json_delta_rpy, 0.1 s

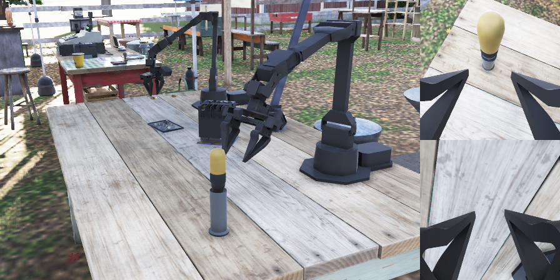R 318 -617 63, 1 -2 -100, -90 -44 0, 42. L 477 628 174, 50 18 -85, 35 -94 1, 62. Camera 897 1484 525, -36 -88 -31, -92 39 -2

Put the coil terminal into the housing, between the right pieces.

{"right": {"position": {"x": -13.5, "y": -18.7, "z": 0.0}, "rotation": {"roll": -0.1, "pitch": 0.0, "yaw": -0.8}}}
